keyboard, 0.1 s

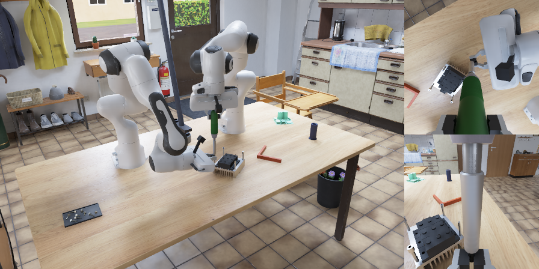R 25 685 1263, 91 14 40, 41 0 -91, 4. L 35 490 1267, -1 100 0, -99 -1 -16, 30. Camera 845, -1 41 91, 100 3 0

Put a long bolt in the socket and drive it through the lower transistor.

L> x30
